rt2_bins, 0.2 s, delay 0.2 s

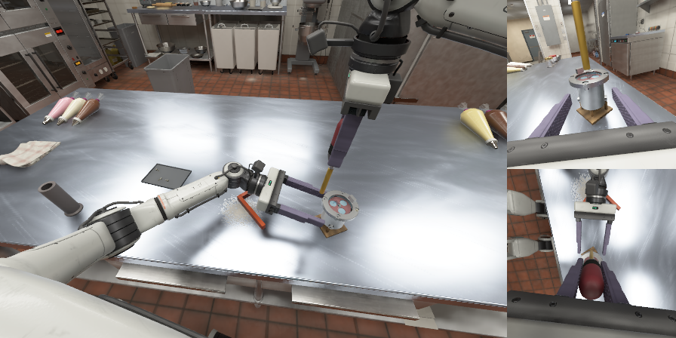R 490 -44 258, -1 -1 -100, 100 -7 -1, 36. L 490 -56 68, 0 -98 -17, -100 0 0, 86. Base. Head 18 45. Camera 147 25 519, 67 22 -71, 31 -95 0

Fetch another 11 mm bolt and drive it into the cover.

0 128 134 129 127 127 123 204 129 150 129 135 150 133 167 128 128 128 128 128
